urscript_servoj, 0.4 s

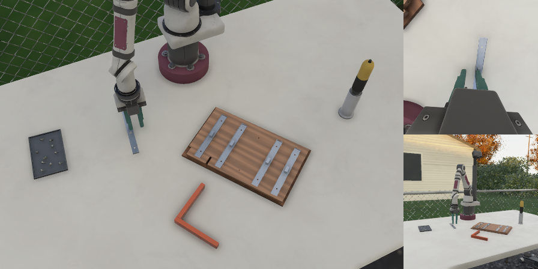R joints 52 32 129 -4 22 -51, 187 -237 30, 0 1 -100, -12 -99 -1, 22. Camera 942 -368 1071, -51 23 -83, 42 91 0
servoj([0.9076, 0.5572, 2.2582, -0.0763, 0.3814, -0.8969])
rq_move(186)

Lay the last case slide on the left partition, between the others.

servoj([0.9525, 0.6059, 2.2015, -0.0907, 0.3870, -0.9308])
